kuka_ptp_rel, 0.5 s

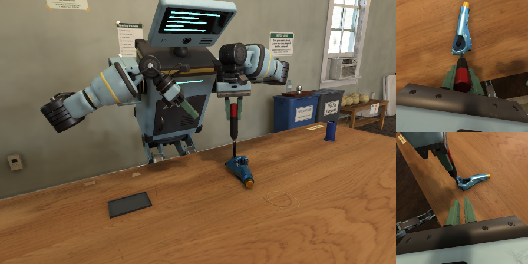R joints 101 50 -54 131 85 -75 12, 443 -101 975, 27 58 -77, 91 -42 0, 12. L joints 122 16 -75 96 -88 106 50, 483 35 955, 0 2 -100, -49 -87 -2, 27. Torso joints 343. Base. Camera 1115 -439 1143, -85 44 -29, 47 88 -5

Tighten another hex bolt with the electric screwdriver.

R: PTP_REL {A1 0.02, A2 -0.01, A3 -0.01, A4 0.07, A5 -0.03, A6 -0.02, A7 0.08}
L: PTP_REL {A1 -0.17, A2 0.06, A3 -0.10, A4 0.16, A5 -0.17, A6 -0.15, A7 0.06}
L: GRIP(1.5)
